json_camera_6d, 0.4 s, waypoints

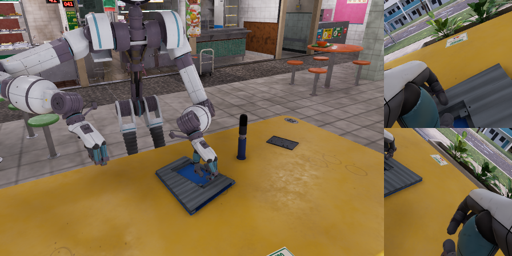R -354 135 999, 3 91 42, 71 27 -64, 2, tips 25 42 133, 27 75 135, 9 54 93. L 56 212 1116, 2 96 26, -71 -17 68, 7, tips 24 -38 133, 26 -78 136, 9 -54 93. Base. Camera 1458, -3 -91 -42
{"right": {"position": [-0.354, 0.135, 0.999], "rotation": [0.700, -0.317, 0.640, 0.714, 0.275, -0.644], "gripper": 0.002, "thumb": [0.025, 0.042, 0.133], "index": [0.027, 0.075, 0.135], "middle": [0.009, 0.054, 0.093]}, "left": {"position": [0.056, 0.212, 1.116], "rotation": [-0.702, 0.199, -0.684, -0.712, -0.174, 0.680], "gripper": 0.007, "thumb": [0.024, -0.038, 0.133], "index": [0.026, -0.078, 0.136], "middle": [0.009, -0.054, 0.093]}, "base": [0.000, 0.000, 0.000]}

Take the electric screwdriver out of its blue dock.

{"right": {"position": [-0.354, 0.135, 0.999], "rotation": [0.700, -0.317, 0.640, 0.714, 0.275, -0.644], "gripper": 0.002, "thumb": [0.024, 0.043, 0.133], "index": [0.026, 0.074, 0.135], "middle": [0.009, 0.054, 0.093]}, "left": {"position": [0.061, 0.206, 1.119], "rotation": [-0.702, 0.200, -0.684, -0.712, -0.176, 0.679], "gripper": 0.007, "thumb": [0.024, -0.038, 0.134], "index": [0.026, -0.078, 0.136], "middle": [0.009, -0.054, 0.092]}, "base": [0.000, 0.000, 0.000]}
